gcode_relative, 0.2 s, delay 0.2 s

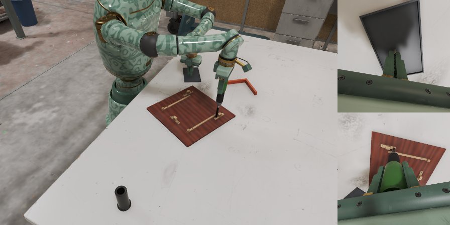R 664 -246 188, 0 0 -100, -1 -100 0, 36. L 412 43 17, 0 0 -100, 100 1 0, 2. Base. Camera 815 -1074 792, -32 66 -68, 90 44 0

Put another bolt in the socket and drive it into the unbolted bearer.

T1 G91 G1 X0.2 Y-0.4 Z-4.6 A0.0 B0.0 C0.0 S0.8
T2 G91 G1 X4.0 Y-4.1 Z19.1 A-1.3 B0.5 C14.9 S0.0
